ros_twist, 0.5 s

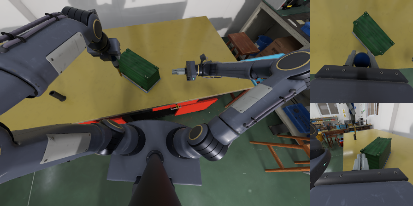R 450 -91 970, 0 99 -16, 100 0 0, 2. L 415 219 1101, 46 7 -88, 13 -99 -1, 35. Base. Camera 30 3 1469, 39 2 -92, 5 -100 0

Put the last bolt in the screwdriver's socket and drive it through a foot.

right_twist: {linear: {x: 0.000, y: -0.001, z: 0.000}, angular: {x: 0.00, y: 0.00, z: 0.00}}
right_gripper: {position: 0.000}
left_twist: {linear: {x: 0.034, y: -0.232, z: 0.037}, angular: {x: 0.00, y: -0.01, z: -0.10}}
left_gripper: {position: 0.000}
cmd_vel: {linear: {x: 0.000, y: 0.000}, angular: {z: 0.000}}
